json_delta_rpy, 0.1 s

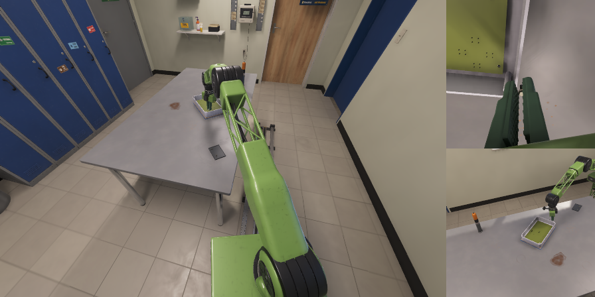R 1099 225 77, -7 5 -100, -70 -71 1, 8. Base. Head -4 46. Camera 20 189 745, 69 -5 -72, -7 -100 0

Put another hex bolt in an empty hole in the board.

{"arm": {"position": {"x": 8.2, "y": 3.5, "z": -2.7}, "rotation": {"roll": 1.1, "pitch": 1.4, "yaw": 3.1}, "grip": 0.00}}
